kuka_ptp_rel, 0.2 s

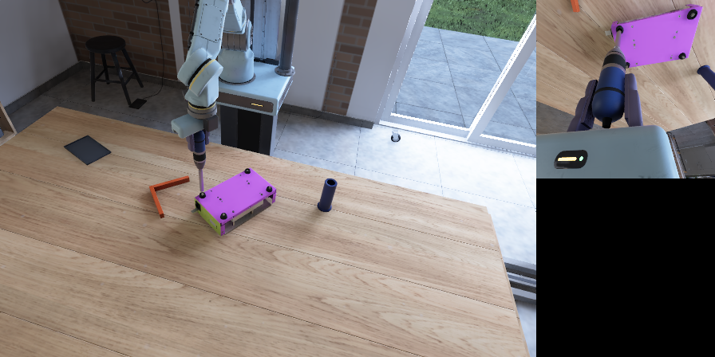R joints -10 47 3 69 -26 79 -68, 671 123 278, -3 -3 -100, -86 51 1, 34. Torso joints 572. Base. Camera 1325 432 825, -71 -14 -69, -26 96 7

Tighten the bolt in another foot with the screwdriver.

PTP_REL {A1 -0.05, A2 0.11, A3 0.01, A4 0.04, A5 0.04, A6 -0.20, A7 0.14}
GRIP(0.0)
